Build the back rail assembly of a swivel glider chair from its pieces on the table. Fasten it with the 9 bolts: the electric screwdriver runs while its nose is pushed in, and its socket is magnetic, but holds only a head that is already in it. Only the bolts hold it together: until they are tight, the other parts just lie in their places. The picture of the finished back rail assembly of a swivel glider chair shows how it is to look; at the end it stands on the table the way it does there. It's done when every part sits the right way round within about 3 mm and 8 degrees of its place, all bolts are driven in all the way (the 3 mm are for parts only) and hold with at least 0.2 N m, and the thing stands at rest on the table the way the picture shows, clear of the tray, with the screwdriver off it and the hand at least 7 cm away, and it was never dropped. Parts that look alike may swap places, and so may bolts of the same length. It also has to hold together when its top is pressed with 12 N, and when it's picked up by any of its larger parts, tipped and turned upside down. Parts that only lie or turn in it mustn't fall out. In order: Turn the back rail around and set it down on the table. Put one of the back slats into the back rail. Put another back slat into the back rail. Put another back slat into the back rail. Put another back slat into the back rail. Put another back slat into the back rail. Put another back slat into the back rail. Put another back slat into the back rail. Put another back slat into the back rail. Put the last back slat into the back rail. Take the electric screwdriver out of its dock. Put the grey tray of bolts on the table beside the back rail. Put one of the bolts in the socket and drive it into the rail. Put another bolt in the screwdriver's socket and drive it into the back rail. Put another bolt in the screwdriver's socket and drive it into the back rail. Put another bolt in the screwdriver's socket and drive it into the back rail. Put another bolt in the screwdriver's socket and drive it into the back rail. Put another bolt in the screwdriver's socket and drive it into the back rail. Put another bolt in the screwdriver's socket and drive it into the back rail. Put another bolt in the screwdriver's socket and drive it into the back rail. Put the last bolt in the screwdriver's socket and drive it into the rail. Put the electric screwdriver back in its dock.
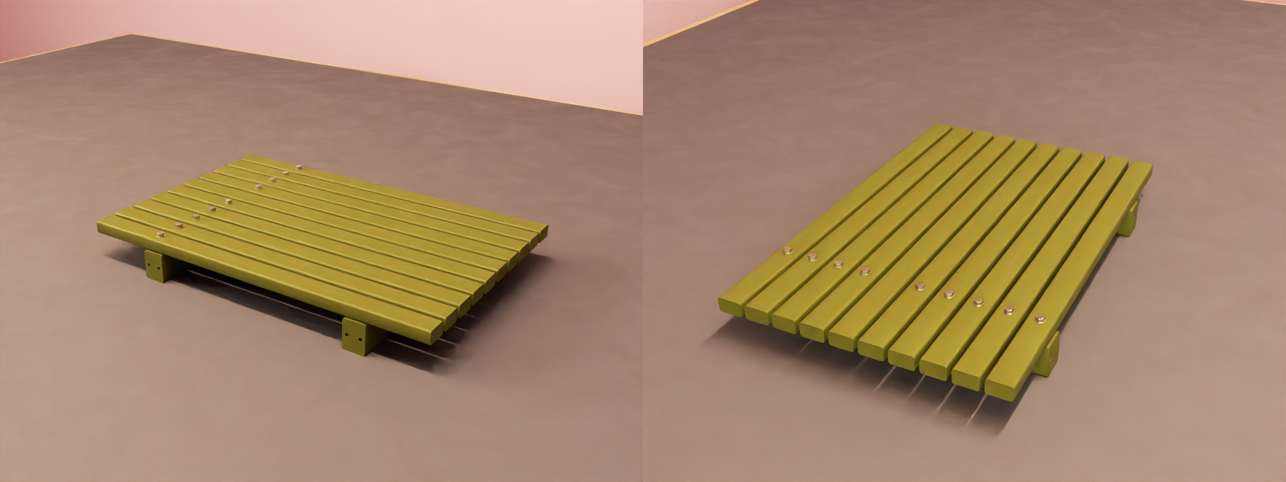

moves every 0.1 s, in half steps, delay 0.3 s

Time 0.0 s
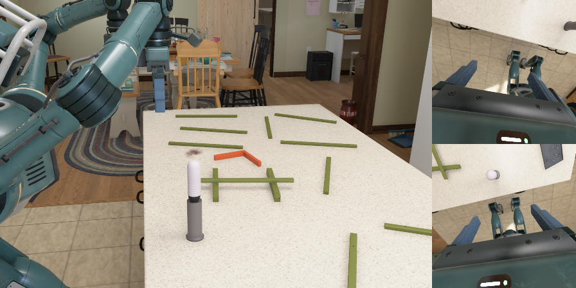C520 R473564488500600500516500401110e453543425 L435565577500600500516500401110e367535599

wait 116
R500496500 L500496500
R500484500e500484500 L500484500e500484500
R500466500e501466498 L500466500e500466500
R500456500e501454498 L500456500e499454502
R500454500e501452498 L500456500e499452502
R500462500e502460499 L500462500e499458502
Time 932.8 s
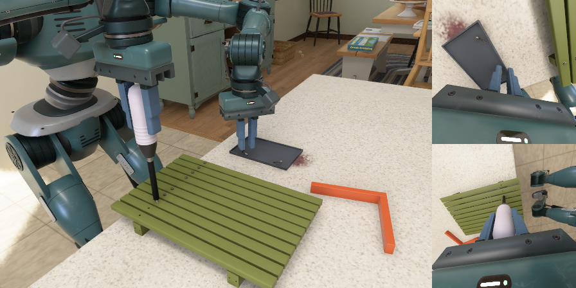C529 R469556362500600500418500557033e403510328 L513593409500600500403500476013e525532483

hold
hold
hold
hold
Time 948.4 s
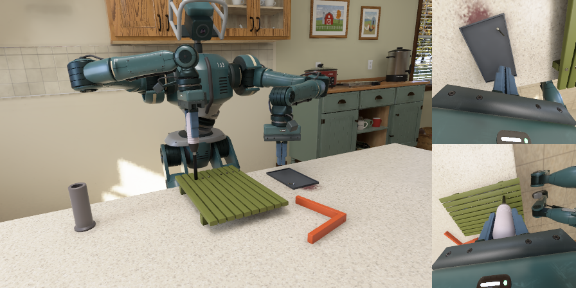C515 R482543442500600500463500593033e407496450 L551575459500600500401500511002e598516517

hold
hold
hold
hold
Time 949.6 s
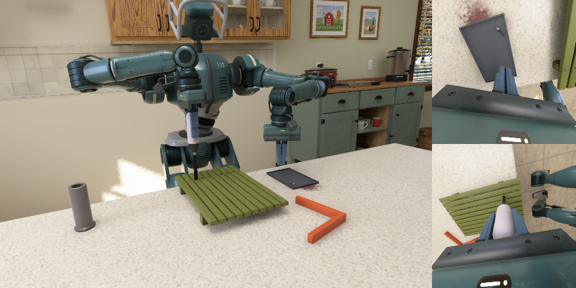C515 R482543442500600500463500593033e407496450 L550575459500600500401500511002e598516517

hold
hold
hold
hold
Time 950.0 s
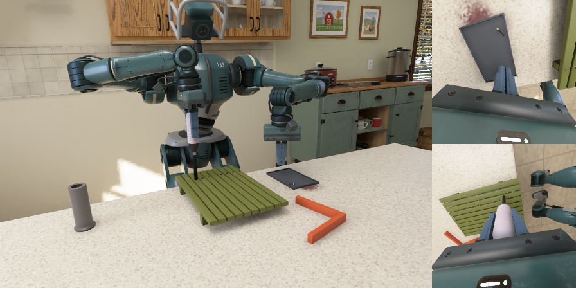C515 R482543442500600500463500593033e407496450 L550575459500600500401500511002e598516517

hold
hold
hold
hold
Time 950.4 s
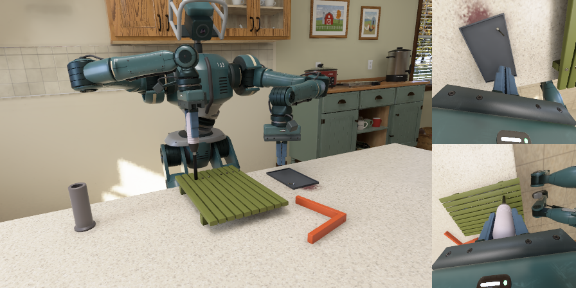C515 R482543442500600500463500593033e407496450 L550575459500600500401500511002e598516517

hold
hold
hold
hold
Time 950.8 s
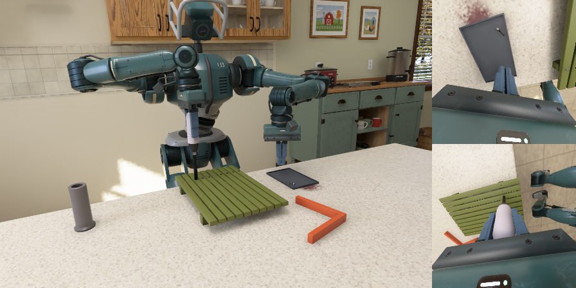C515 R482543442500600500463500593033e407496450 L550575459500600500401500511002e598516517

hold
hold
hold
hold
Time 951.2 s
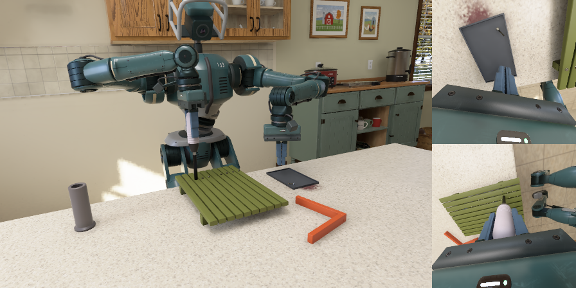C515 R482543442500600500463500593033e407496450 L550575459500600500401500511002e598516517

R500506500 L497500496500496504500
R500504500 L494498495497488510500
R500500500 L488498494495474518500
R499498502 L480498492494460529500
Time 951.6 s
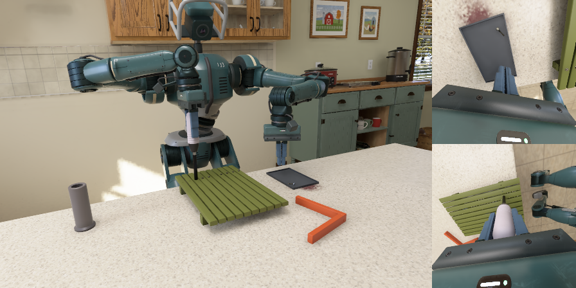C515 R482543442500600500463500593033e407496450 L550575459500600500401500511002e598516517

R499498502 L477496488496452534500
R500496500 L475492487499450538500
R500494500 L475492487500450540500
R500492500 L474494489503450542500
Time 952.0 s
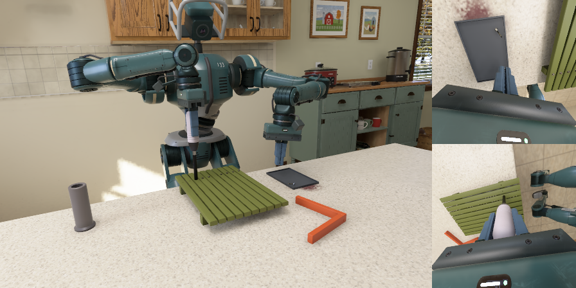C515 R482542442500600500463501593033e407496450 L548574458487599496401486492002e600519520

R500490500 L474494489507450544500
R500488500 L476492490509454543500
R500482500 L476492490513456545500
R500472500 L477492488516458547500
